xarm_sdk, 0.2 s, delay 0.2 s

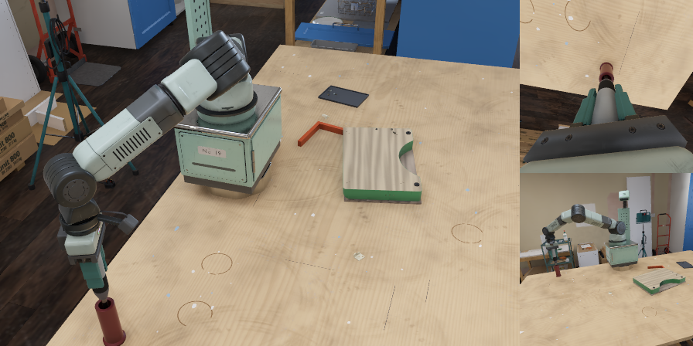R -38 -600 950, 0 0 -100, 39 -92 0, 32. Camera 557 -1236 1749, -30 76 -58, 94 34 -5
arm.set_servo_cartesian([-38.0, -600.4, 950.3, 180.0, 0.0, 22.7])
arm.set_gripper_position(287)

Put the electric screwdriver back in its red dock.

arm.set_servo_cartesian([-39.5, -599.3, 927.1, 180.0, 0.0, 22.6])
arm.set_gripper_position(0)
